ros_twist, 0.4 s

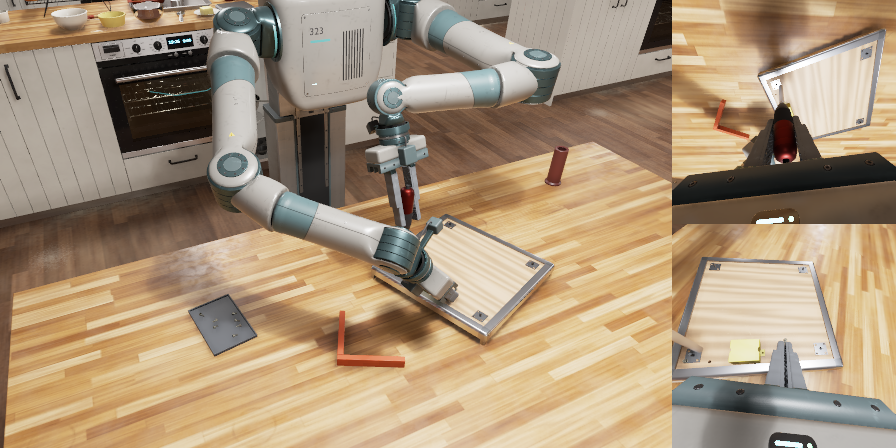R 683 7 48, -11 64 -76, 99 17 0, 2. L 552 -31 178, 35 6 -94, -18 98 -1, 32. Camera 1320 -554 820, -74 34 -58, 42 91 0

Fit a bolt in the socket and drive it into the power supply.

right_twist: {linear: {x: 0.000, y: 0.000, z: 0.000}, angular: {x: 0.00, y: 0.00, z: 0.00}}
right_gripper: {position: 0.000}
left_twist: {linear: {x: 0.009, y: 0.022, z: 0.091}, angular: {x: -0.06, y: -0.01, z: 0.08}}
left_gripper: {position: 0.022}
